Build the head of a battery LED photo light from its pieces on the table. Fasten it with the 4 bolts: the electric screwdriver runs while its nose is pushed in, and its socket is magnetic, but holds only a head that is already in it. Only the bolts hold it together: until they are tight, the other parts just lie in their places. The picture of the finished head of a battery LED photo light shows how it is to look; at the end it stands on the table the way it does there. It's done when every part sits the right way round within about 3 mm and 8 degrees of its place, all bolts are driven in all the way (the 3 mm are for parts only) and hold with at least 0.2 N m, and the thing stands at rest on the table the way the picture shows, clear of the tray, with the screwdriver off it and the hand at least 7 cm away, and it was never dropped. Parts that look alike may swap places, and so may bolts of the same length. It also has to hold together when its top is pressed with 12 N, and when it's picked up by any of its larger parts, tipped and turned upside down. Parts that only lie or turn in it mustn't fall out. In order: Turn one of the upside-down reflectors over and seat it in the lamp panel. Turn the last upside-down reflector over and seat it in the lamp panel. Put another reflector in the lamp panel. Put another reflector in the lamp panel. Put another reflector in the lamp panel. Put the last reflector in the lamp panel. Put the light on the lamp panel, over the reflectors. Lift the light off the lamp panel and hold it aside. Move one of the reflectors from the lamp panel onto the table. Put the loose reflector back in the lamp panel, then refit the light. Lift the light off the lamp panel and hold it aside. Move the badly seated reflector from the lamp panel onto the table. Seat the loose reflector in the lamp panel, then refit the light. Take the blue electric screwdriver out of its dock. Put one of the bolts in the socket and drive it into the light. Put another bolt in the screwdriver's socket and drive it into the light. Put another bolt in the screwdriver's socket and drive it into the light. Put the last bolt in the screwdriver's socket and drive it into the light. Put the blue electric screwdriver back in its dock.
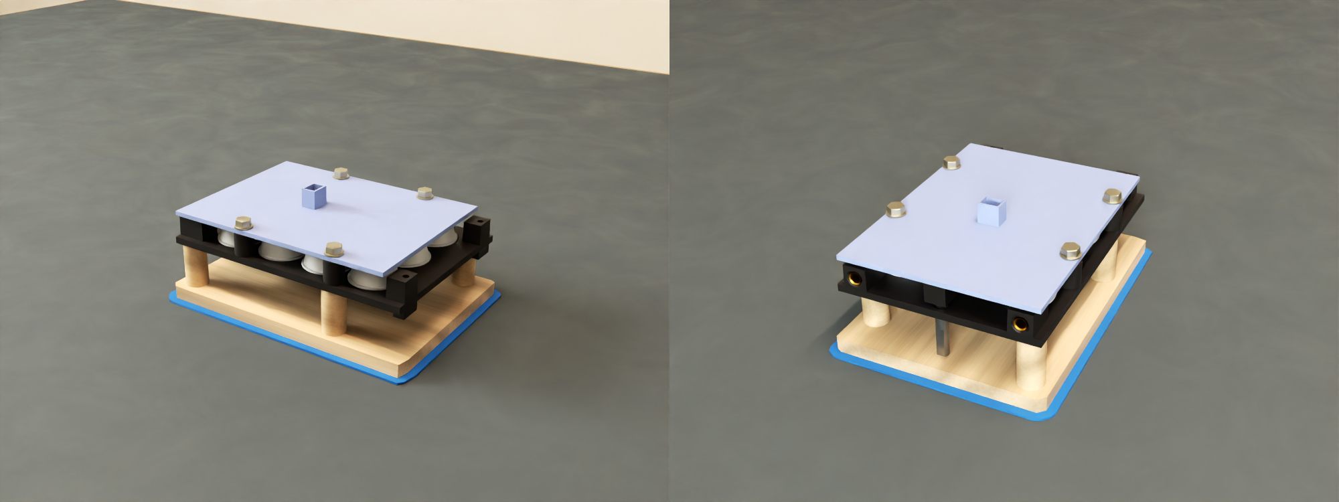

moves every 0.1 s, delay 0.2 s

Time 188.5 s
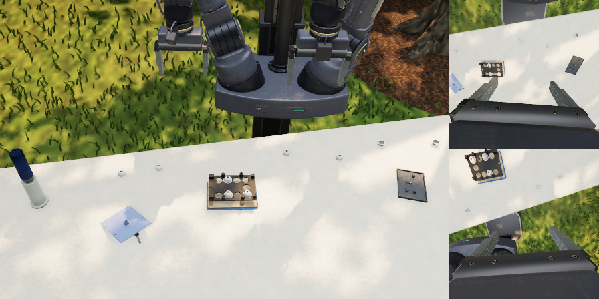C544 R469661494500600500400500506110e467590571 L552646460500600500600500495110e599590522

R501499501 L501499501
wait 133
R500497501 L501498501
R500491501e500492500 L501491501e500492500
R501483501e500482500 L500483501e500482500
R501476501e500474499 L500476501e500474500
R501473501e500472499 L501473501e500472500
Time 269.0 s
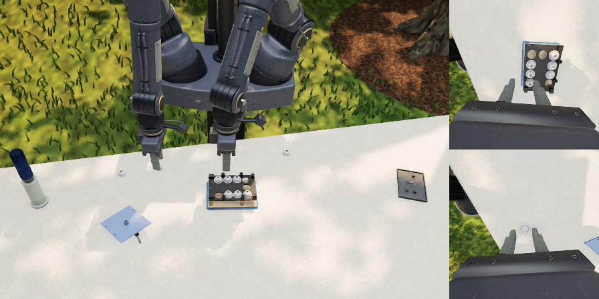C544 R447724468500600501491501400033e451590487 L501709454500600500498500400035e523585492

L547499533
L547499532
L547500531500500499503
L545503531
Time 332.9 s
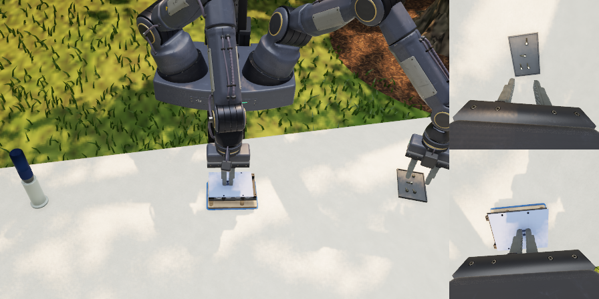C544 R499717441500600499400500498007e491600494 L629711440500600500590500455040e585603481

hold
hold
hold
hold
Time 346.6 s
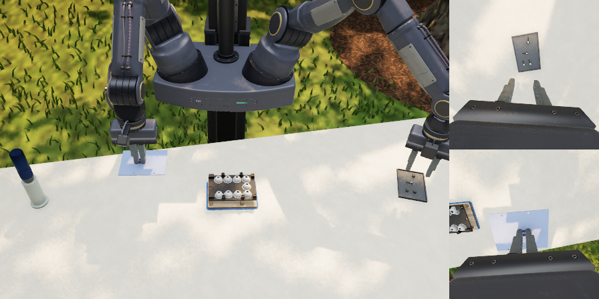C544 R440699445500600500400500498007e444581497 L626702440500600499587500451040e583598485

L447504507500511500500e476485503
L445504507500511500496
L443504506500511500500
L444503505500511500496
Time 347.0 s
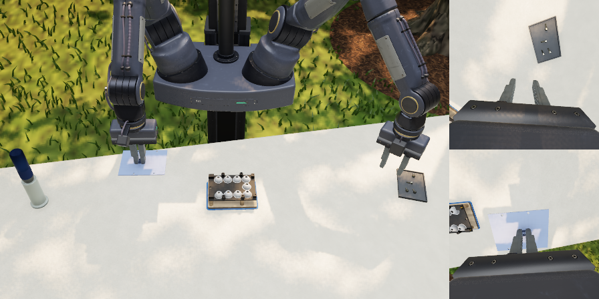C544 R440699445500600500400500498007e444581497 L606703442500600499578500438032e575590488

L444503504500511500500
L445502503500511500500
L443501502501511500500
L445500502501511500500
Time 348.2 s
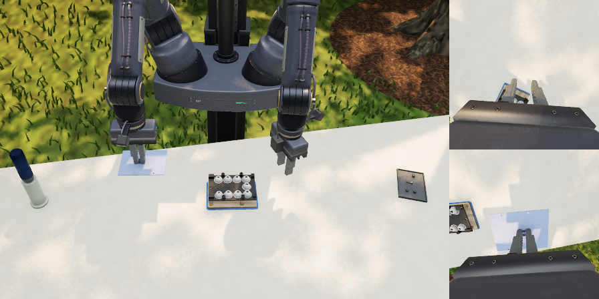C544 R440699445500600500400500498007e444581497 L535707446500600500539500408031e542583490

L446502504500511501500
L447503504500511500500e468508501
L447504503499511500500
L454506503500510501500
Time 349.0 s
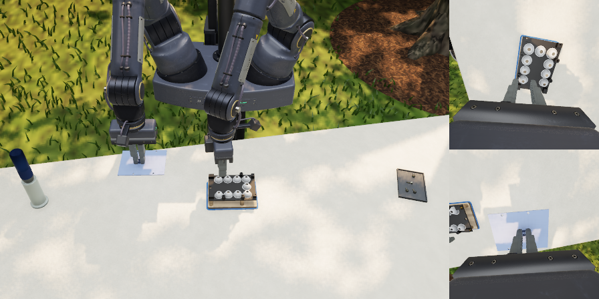C544 R440699445500600500400500498007e444581497 L494712448500600500509500400026e518590489

L501506501
hold
hold
L501499501
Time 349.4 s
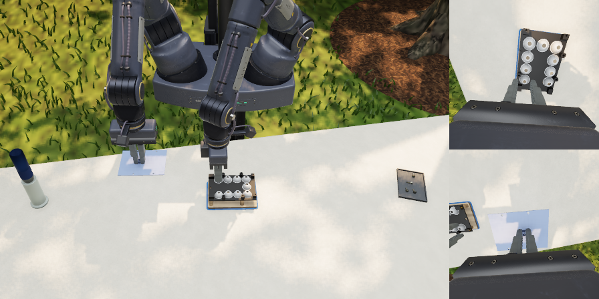C544 R440699445500600500400500498007e444581497 L492717448500600500505500400026e516594487

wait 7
L500500501
L500502501
L500504501
L500503500499500501500
L499502501
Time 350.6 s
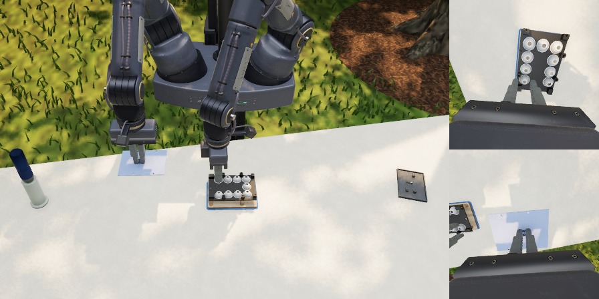C544 R440699445500600500400500498007e444581497 L492717448500600500505500400026e516594486

L500502501500500500500
L500503501
L501503500
L501503501
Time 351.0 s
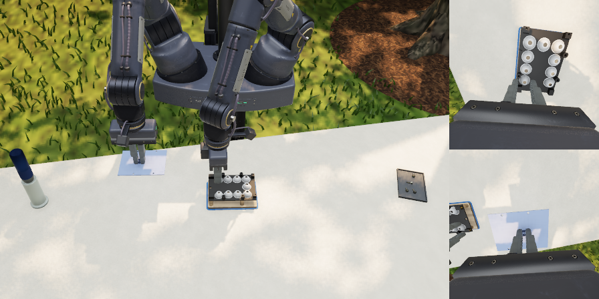C544 R440699445500600500400500498007e444581497 L492719448500600499505499400026e515595486

L501503501
L500503501
hold
hold
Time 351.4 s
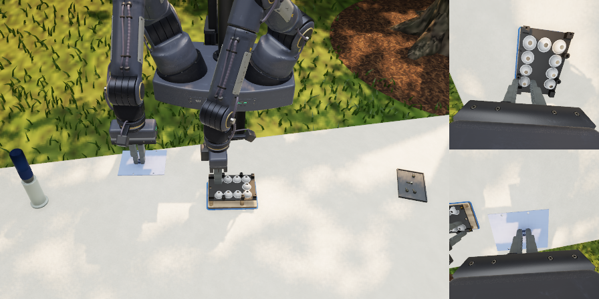C544 R440699445500600500400500498007e444581497 L492720448500600499505499400026e515596485

L501499501
hold
hold
L501499501500500500496
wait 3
L500499501500500500496
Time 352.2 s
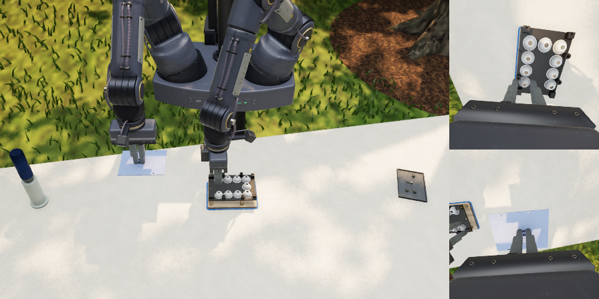C544 R440699445500600500400500498007e444581497 L492721448500600500505500400026e515596485

hold
L500500500500500500496
hold
hold
hold
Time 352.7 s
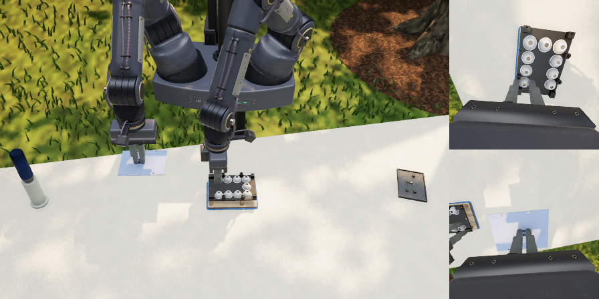C544 R440699445500600500400500498007e444581497 L492721448500600500505500400021e515596485

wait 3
L500499501
L500498500
L500497501
L500498501
hold
hold
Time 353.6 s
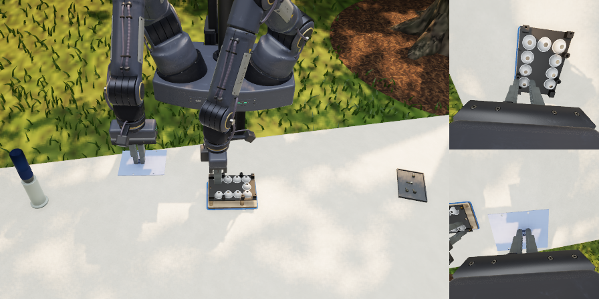C544 R440699445500600500400500498007e444581497 L492720448500600500505500400021e515596485

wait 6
L501499499
L501498496
L502498495
L502499496
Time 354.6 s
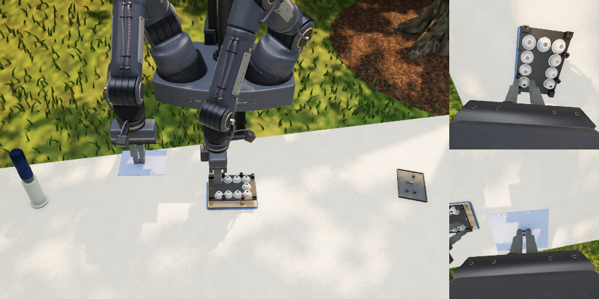C544 R440699445500600500400500498007e444581497 L492720448500600500505500400021e515596485

L502498498
L501497499
L501495499
L501493500
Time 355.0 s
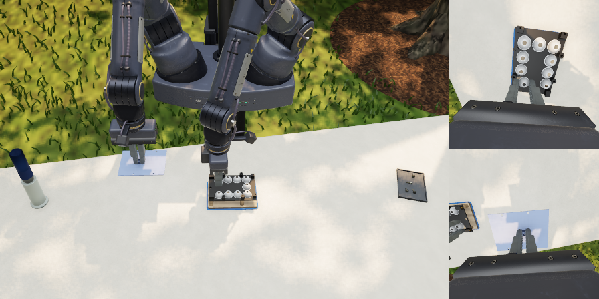C544 R440699445500600500400500498007e444581497 L493719446500600500505500400021e515596484

L501488499
L501484497e502492507
L503485487500495500500
L505489475500488500500
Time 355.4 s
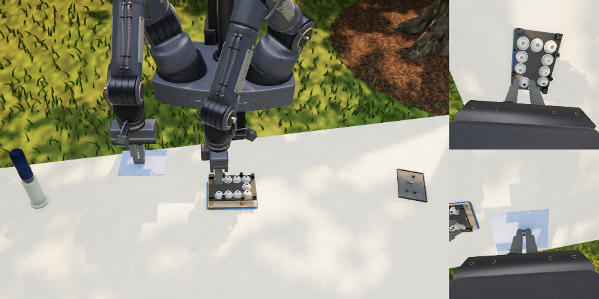C544 R440699445500600500400500498007e444581497 L493716445500600500505500400021e517594485

L508494464500481500500
L511496455499477500500
L512498453499476500500
L513499451500476500500
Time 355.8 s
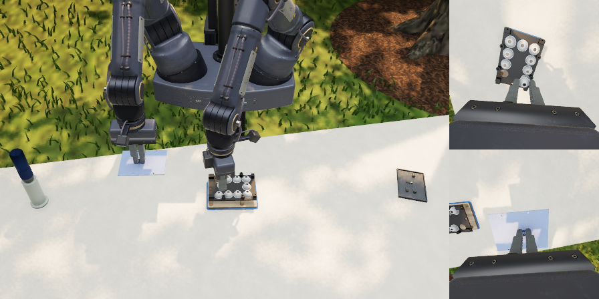C544 R440699445500600500400500498007e444581497 L495712433500600500525500403021e517596484

L510506459500478500500
L507515471499480500500
L504525486499481500500
L503533496499482501500
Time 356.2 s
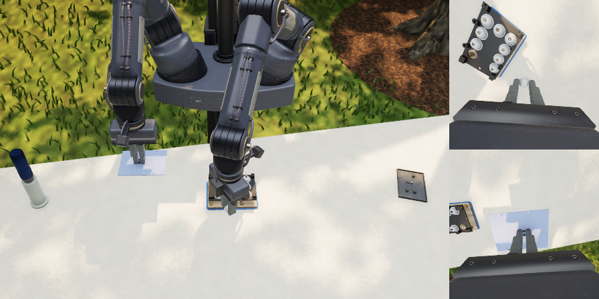C544 R440699445500600500400500498007e444581497 L500713414501600500556500417021e518606475

L502531501499487501500
L500520501499493500500
L500510501
L500504501500499500500
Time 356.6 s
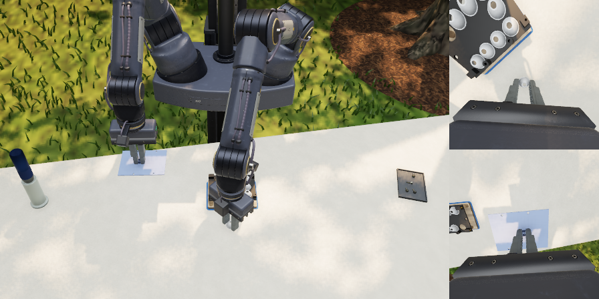C544 R440699445500600500400500498007e444581497 L501726412500600499573499432021e516616471

hold
hold
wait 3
L501501500
L500503499
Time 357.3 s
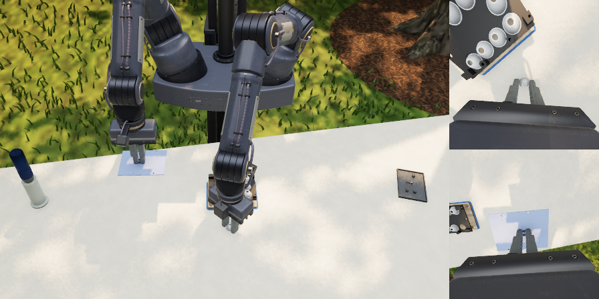C544 R440699445500600500400500498007e444581497 L501728412500600499574499433021e515618470

L500503500
L500502501
L500502501
L500502500
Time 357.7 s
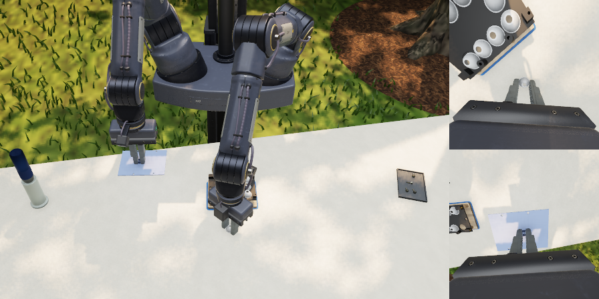C544 R440699445500600500400500498007e444581497 L500729411500600499574499433021e515619469

L501499501
hold
hold
hold
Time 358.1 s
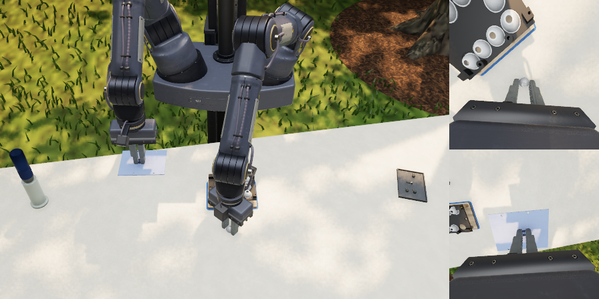C544 R440699445500600500400500498007e444581497 L501729411500600499574499433021e515619469

L500499501
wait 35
L501499501500500500514
L501499501500500500512
hold
hold
hold
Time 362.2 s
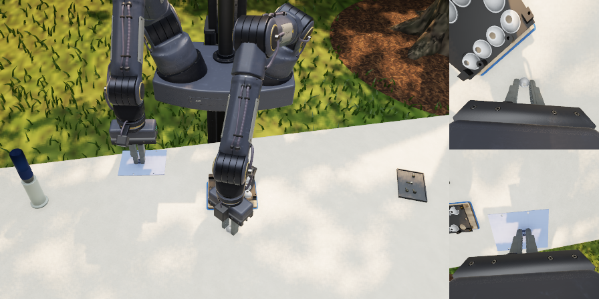C544 R440699445500600500400500498007e444581497 L501729411500600499574499433025e515619469

hold
L500495501500501500500
L500485500500502500500
L500479499500509500500
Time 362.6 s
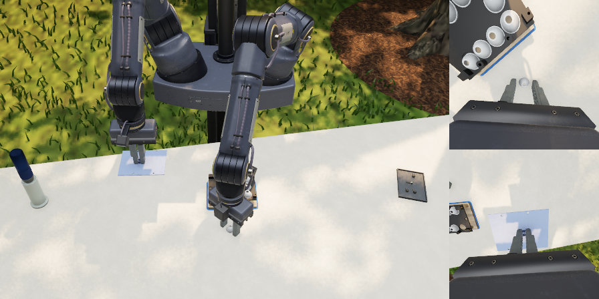C544 R440699445500600500400500498007e444581497 L501729411500600499574499433033e515619469

L500480499500520500500
L501485500500529500500
L501488501500532500500
L500495503500531500500
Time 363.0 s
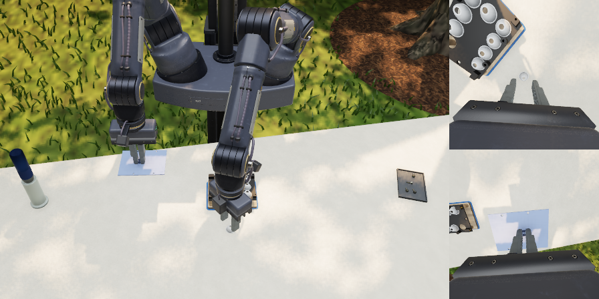C544 R440699445500600500400500498007e444581497 L500721411500600499559499419033e517615470

L500504502500531500500
L501511502500526500500
L500512501500517500500
L500509501500509500500
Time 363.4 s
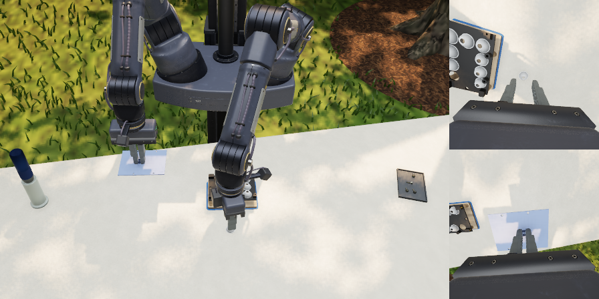C544 R440699445500600500400500498007e444581497 L500721411500600500517499401033e521613470

hold
L500501501
hold
hold
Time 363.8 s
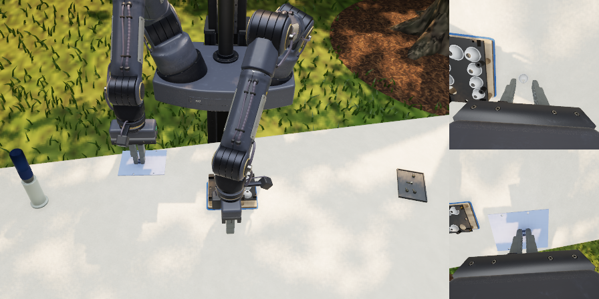C544 R440699445500600500400500498007e444581497 L500725411500600500505500400033e522616468

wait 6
L501501501
L501506502
L500509503
L500510502
L501507501
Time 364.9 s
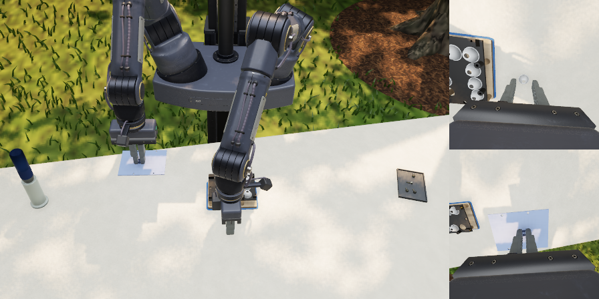C544 R440699445500600500400500498007e444581497 L500726411500600500505500400033e522617468

L501504501
hold
hold
L501499501500500500496
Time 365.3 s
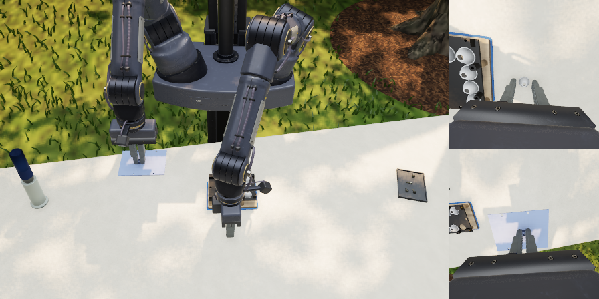C544 R440699445500600500400500498007e444581497 L500729412500600500505500400033e522619467

hold
hold
L500499500499500500496
hold
L500499501500500500496
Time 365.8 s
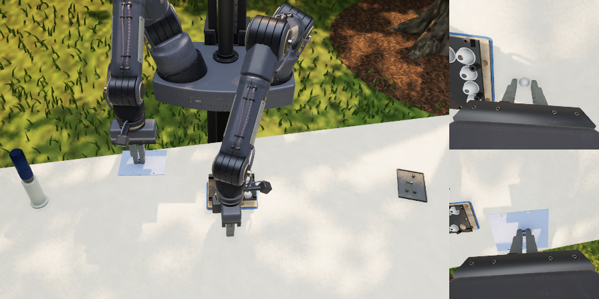C544 R440699445500600500400500498007e444581497 L500729412500600500505500400029e522619467

hold
L501499501500500500496
hold
L500499501500500500496
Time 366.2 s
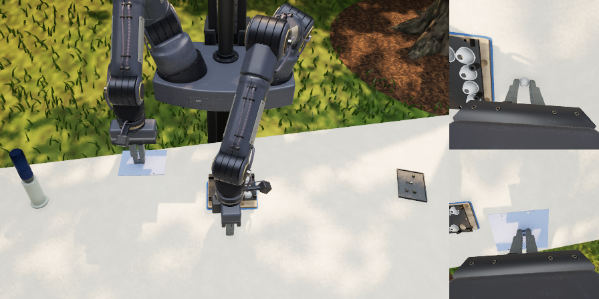C544 R440699445500600500400500498007e444581497 L500729412500600499505499400021e522618467

hold
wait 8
L501497501
L502488501
L501477502
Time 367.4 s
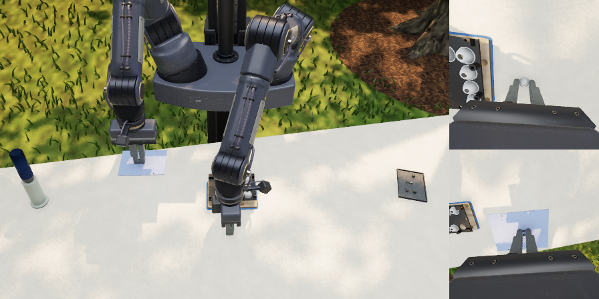C544 R440699445500600500400500498007e444581497 L500729412500600499505499400021e522619467

L498464505e500476512
L495458511
L494463523
L494475534
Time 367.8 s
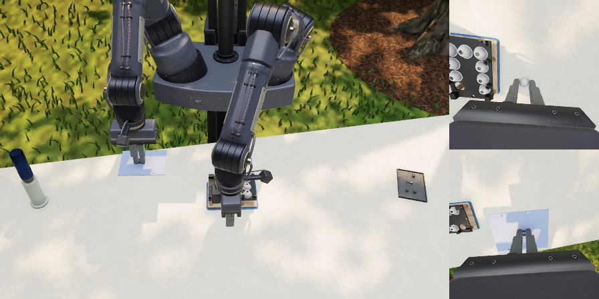C544 R440699445500600500400500498007e444581497 L500718413500600499505499400021e522612470

L493487542
L491495548
L490499547
L489501543
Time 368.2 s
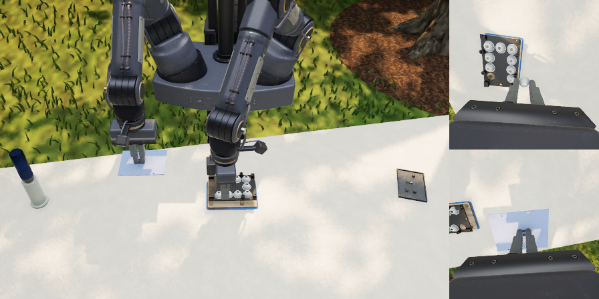C544 R440699445500600500400500498007e444581497 L497709428500600499505499400021e522598479

L492508534
L496514523e490501505
L499517512
L500515503
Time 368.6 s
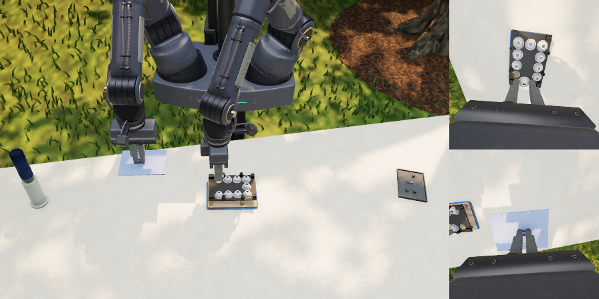C544 R440699445500600500400500498007e444581497 L493711444500600499505499400021e519592487

hold
L500502500
hold
hold
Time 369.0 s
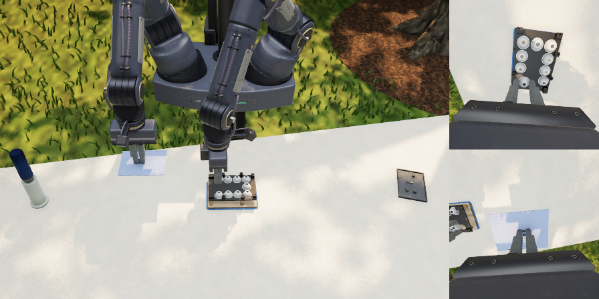C544 R440699445500600500400500498007e444581497 L492716445500600500505500400021e516594486

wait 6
L501500501
L501502502
L501504502500499501500
L500505502
L501505501
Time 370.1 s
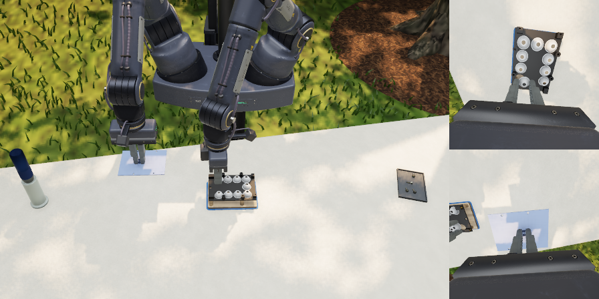C544 R440699445500600500400500498007e444581497 L492717446500600500505500400021e516595485

L501504502
L502503503
L501501504
L501500503
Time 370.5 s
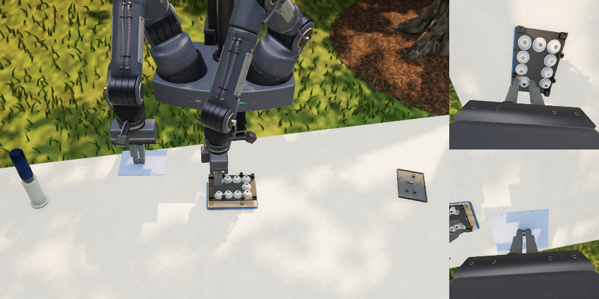C544 R440699445500600500400500498007e444581497 L492719446499600500506500400021e516596484

L500499503
L499500504
L499500504
L500501504
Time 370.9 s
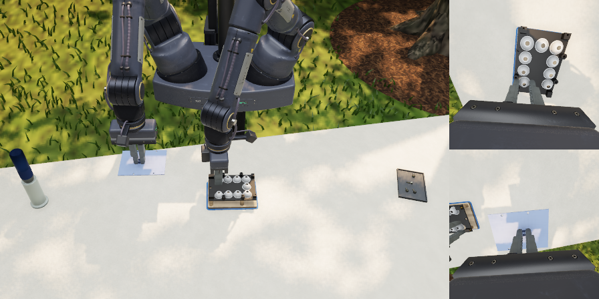C544 R440699445500600500400500498007e444581497 L492720447499600500506500400021e516596484

hold
L500501501
hold
hold
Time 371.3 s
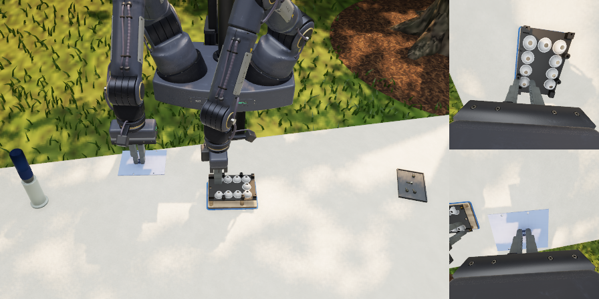C544 R440699445500600500400500498007e444581497 L492720448499600500506500400021e515596485

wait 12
L501499501500500500517
hold
hold
hold
hold
hold
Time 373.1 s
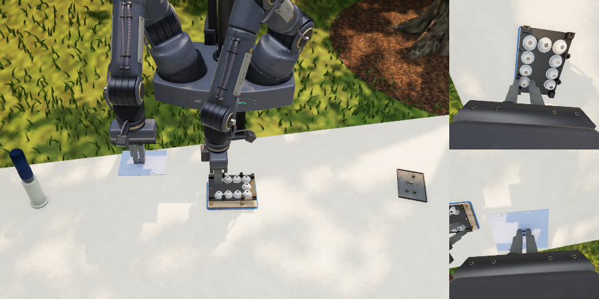C544 R440699445500600500400500498007e444581497 L492720448499600500506500400025e515596485

R501496501 L500496501
R501486501 L499485501
R503478501 L502475501500498500500
R508476500 L510471500500495500500
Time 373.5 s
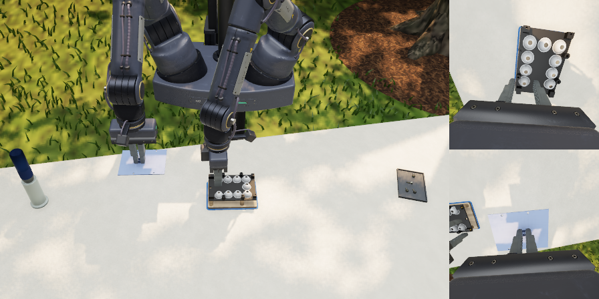C544 R440698445500600500400500498007e444581497 L492719448499600500506500400038e515596485

R517482498 L522476499500492500505
R531493496 L538485498500490500500
R544503495 L550494498500489500500e523490501
R549506494 L555499498500489500500
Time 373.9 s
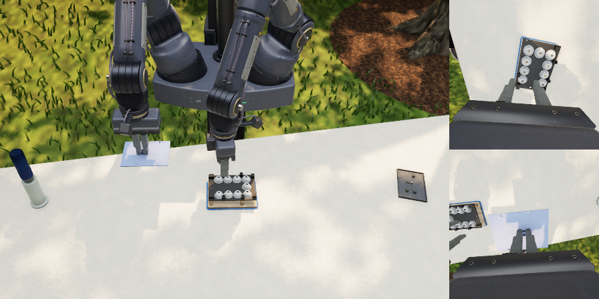C544 R445689444500600500400500498007e445578502 L498709448499600499514500401038e521589490

R549505493 L554499497500489499505
R550506493 L554497496500489499497
R552507491 L555496496500489500500
R552506491 L557496497500489500500
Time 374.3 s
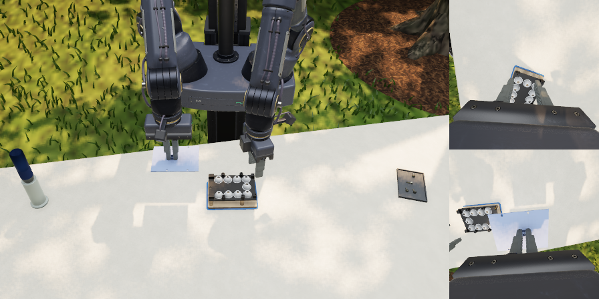C544 R465692441500600500400500498007e456580499 L521708446500600499530500405043e532585489

R550506492 L556497498500489500500
R547507493 L554497498500489499500
R544511494 L555497498500489499500
R530517496 L552498497500489500500
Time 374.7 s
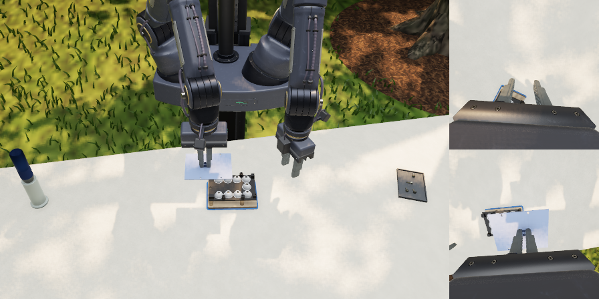C544 R487695437500600500400500498007e468586496 L545707445499600500546500411040e546583489

R519522498 L553499496500489500500e523505497
R508521499 L552499496500489500500
R501516501 L553498496500489499500
R499507501 L553497497499489499500
